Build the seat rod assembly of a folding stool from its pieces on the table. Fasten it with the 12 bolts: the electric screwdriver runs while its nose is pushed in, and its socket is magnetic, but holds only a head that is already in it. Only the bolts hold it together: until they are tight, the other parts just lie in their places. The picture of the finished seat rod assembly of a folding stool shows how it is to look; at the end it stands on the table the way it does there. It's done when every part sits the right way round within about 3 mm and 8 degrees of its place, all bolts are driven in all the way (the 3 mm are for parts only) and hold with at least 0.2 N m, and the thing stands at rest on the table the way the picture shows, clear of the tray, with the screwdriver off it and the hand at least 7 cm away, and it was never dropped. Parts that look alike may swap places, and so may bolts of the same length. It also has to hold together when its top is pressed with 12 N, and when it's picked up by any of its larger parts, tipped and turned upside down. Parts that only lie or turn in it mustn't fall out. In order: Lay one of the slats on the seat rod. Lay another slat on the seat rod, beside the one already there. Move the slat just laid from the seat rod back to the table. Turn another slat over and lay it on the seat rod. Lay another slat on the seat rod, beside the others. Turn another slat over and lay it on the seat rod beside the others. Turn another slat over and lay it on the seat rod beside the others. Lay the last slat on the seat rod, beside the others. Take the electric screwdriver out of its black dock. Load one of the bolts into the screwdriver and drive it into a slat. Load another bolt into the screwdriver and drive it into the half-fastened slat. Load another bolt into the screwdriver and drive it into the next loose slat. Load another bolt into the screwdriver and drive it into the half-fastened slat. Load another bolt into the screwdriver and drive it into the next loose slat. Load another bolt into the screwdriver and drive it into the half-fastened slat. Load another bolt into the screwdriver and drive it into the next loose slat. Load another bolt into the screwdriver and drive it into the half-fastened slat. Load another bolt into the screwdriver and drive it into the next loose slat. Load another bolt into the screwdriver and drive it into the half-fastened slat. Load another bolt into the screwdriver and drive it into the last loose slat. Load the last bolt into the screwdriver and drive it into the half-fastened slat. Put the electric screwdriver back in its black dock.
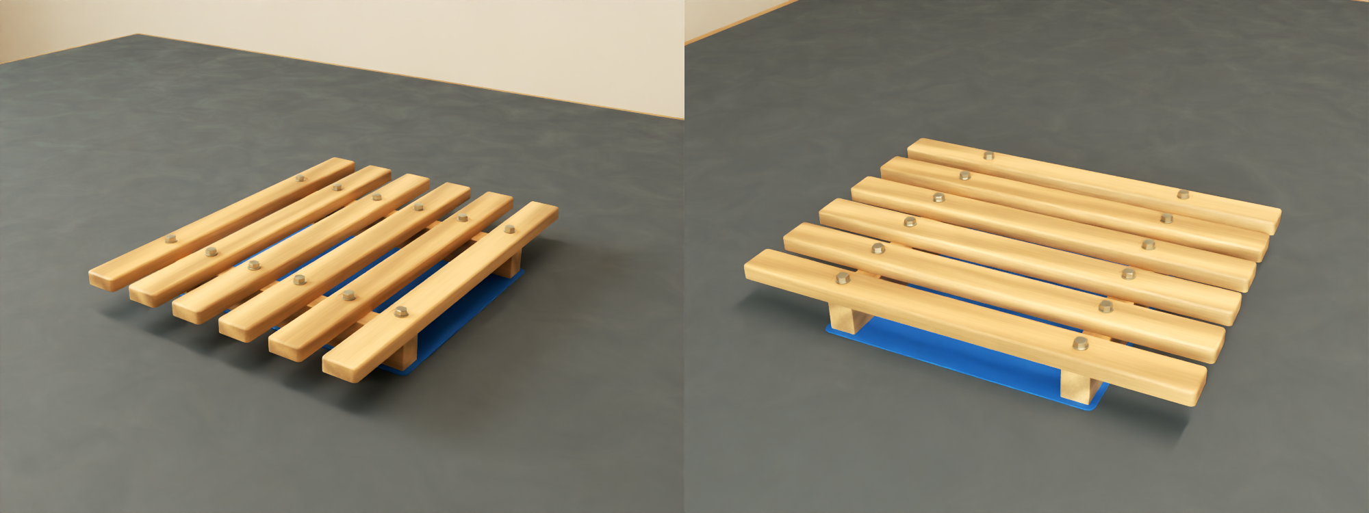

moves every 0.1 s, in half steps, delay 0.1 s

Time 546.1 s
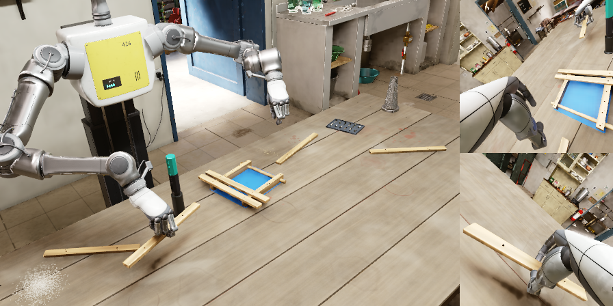C530 R440691475508600500577494436009t517533622i518568623m507548568r489547560e330634504 L534667597500600501483499598022t515476622i517423624m507453581r489457571e508632707

Rt498513496
Rt498513496
Rt497513496
Rt497513496
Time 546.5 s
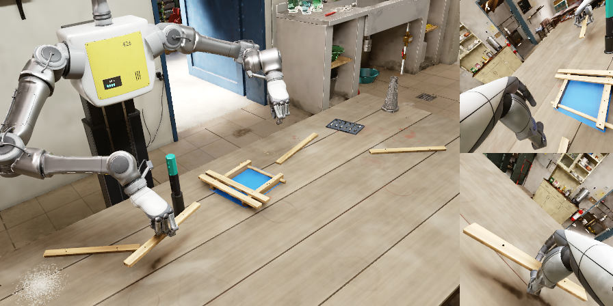C530 R440691475508600500577494436009t517533622i518568623m507548568r489547560e330634504 L534667597499600501483499598022t515476622i517423624m507453581r489457571e508632707

Rt497513496
Rt497513496
Rt497513496
Rt497513495
Rt497513495
Rt497513496
Rt497513496
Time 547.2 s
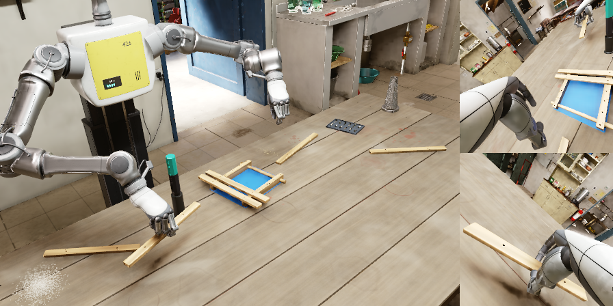C530 R440691475508600500577494436009t517533621i518568623m507548568r489547560e330634504 L534667597499600501483499598022t515476622i517423624m507453581r489457571e508632707

Rt497513496
R499498502t497513496
R506492513500494500500t497513496
R514482526499488502500t497513496
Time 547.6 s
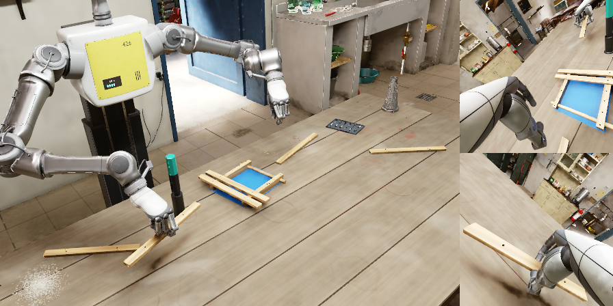C530 R440691475508600500577494437009t517533622i518568623m507548568r489547560e330634504 L534667597499600501483499598022t515476622i517423624m507453581r489457571e508632707

R527468543500480504500t497513496
R538456560500474504500t497513496
R544450571500468504500t497513496
R547450575501466506500t497513496
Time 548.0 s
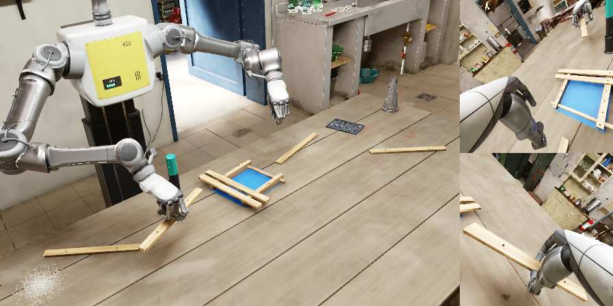C530 R447684486505600501587496450009t517533622i518568623m507548568r489547560e334631502 L534667597499600501483499598022t515476622i517423624m507453581r489457571e508632707

R547456575501464506500t497513496
R548464576501464506500t497513496e558466492
R548474576501464506500t497513495
R550480577501464506500t497513495
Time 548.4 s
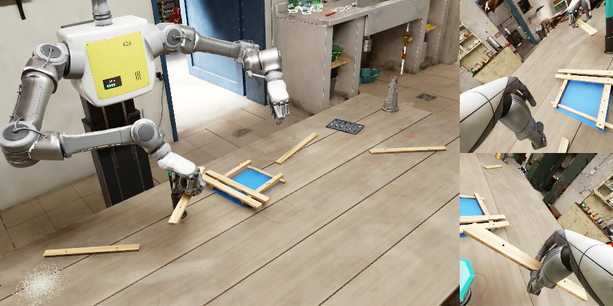C530 R458676503500600501597500475009t517533622i518568623m507548568r489547560e345624500 L535667597500600501483499598022t515476622i517423624m507453581r489457571e508632707

R549486579501464506500t497513496
R548490576501466506500t497513496
R548496576500466504500t497513496i503486494
R548500576500464504500t497513496
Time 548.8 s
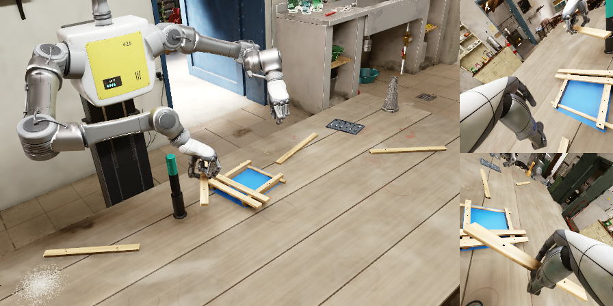C530 R470674520495600501600505502009t517533622i518568623m507548568r489547560e359620501 L535667597500600501483499598022t515476622i517423624m507453581r489457571e508632707

R548508576501464506500t497513496
R548516581501464506500t497513496e577492528
R549526584500464504500t497513496i502487495
R550532582500466504500t496513496
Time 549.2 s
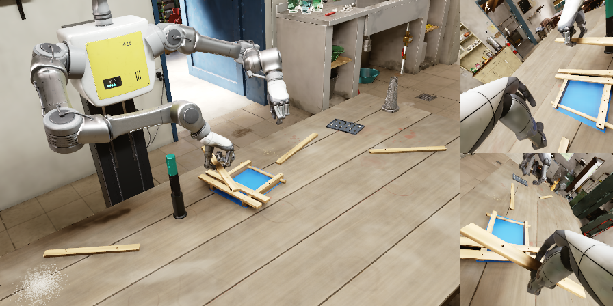C530 R481677537490600499595510529009t517533622i519568623m507548568r489547560e375619506 L535667597500600501483499598022t515476622i517423624m507453581r489457571e508632707

R547542578501468503500t496513496
R544550571501468503500t497513495i501487494
R539556568500468504500t497513495
R534560565500470504500t497513495
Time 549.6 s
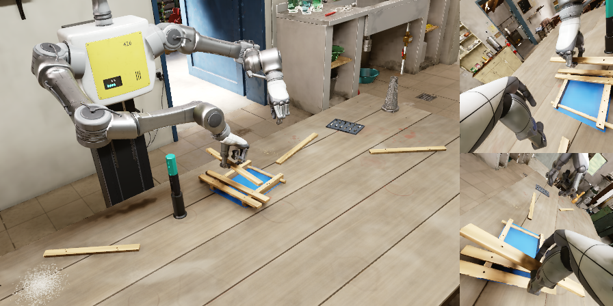C530 R491687554487599496584513552009t517533621i520568624m507548568r489547560e391621516 L535667597500600501483499598022t515476622i517423624m507453581r489457571e509632707

R530562557501476503500t497513496
R524560544500482500500t497513496
R513550525500488500500t497513496
R503538507t497513496
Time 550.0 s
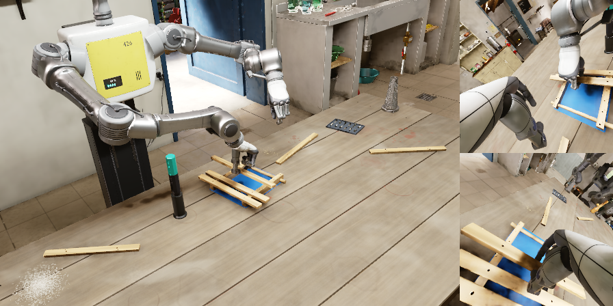C530 R498701565485599494574515566009t517533621i519568624m507548568r489547560e403627529 L535667597499600501483499598022t515476622i517423624m507453581r489457571e509632707

R498520499t497513496
Rt497513496
Rt497513496
Rt497513496
Rt497513496
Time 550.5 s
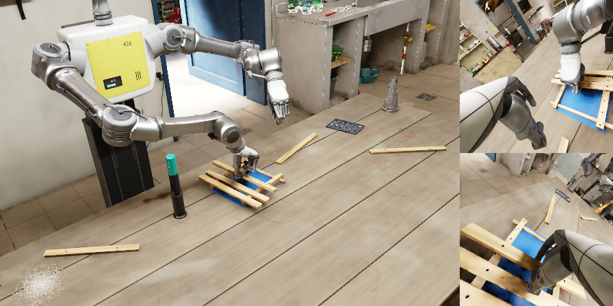C530 R498705565485599494573515567009t517533622i519568624m507548568r489547560e405630532 L534667597499600501483499598022t515476622i517423624m507453581r489457571e509632707

Rt497513496
Rt497513496
Rt497513496
Rt497513496
Rt497513496
Rt497513496
Rt497513496
Rt497513496
Rt497513496
Rt497513496
Rt497513496
Rt497513496
Rt497513496
Rt497513496
Rt497513496
Rt497513496
Rt498513496
Rt498513496
Rt498513496
Rt498513496
Rt498513496
Rt498513496
Rt498513496
Rt498513496
Rt498513496
Rt498513496
Rt498513496
Rt498513496
Rt498513496
Rt498513496
Rt498513496
Rt498513496
Rt498513496
Rt498513496
Rt498513496
Rt498513496
Rt498513496
Rt498513496
Rt498513496
Rt498513496
Rt498513496
Rt498513496
Rt498513496
Rt498513496
Rt498513496
Rt498513496
Rt498513496
Rt498513496
Rt498513496
Rt498513496
Rt498513496
Rt498513496
Rt498513496
Rt498513496
Rt498513496
Rt498513496
Rt498513496
Rt498513496
Rt498513496
Rt498513496
Rt498513496
Rt498513496
Rt498513496
Rt498513496
Rt499513496
Rt499513496
Rt499513496
Rt499513496
Rt499513496
Rt499513496
Rt499513496
Rt499513496
Rt499513496
Rt499513496
Rt499513496
Rt499513496
Rt499513496
Rt499513496
Rt499513496
Rt499513496
Rt499513496
Rt499513496
Rt499513496
Rt499513496
Rt499513496
R497500501498502499500t499513496
R498506499494504498500t499513496
R498512499494504498500t499513496e507500507
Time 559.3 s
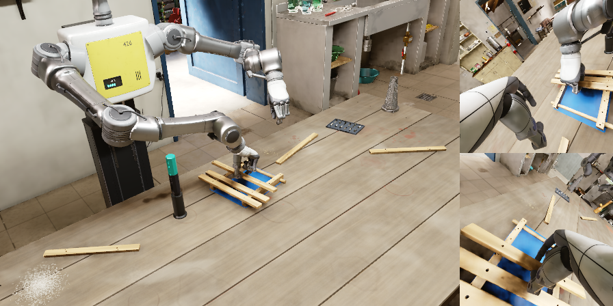C530 R498705565485599493574515566009t517533622i519568624m507548568r489547560e404630532 L535667597499600501483499598022t515476622i517423624m507453581r489457571e509632707

R498514499496504500500t499513496
R498510499497502498500t499513496
R498506499t499513496
R496504500t499513496
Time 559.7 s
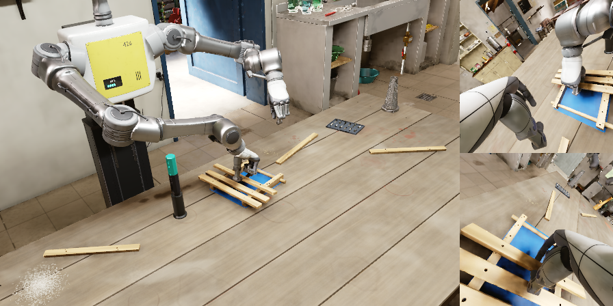C530 R499708564486598490575517563009t517533622i519568624m507548568r489547560e405631533 L535667597499600501483499598022t515476622i517423624m507453581r489457571e509632707

Rt499513496
R497500501t499513496
Rt499513496
Rt499513496
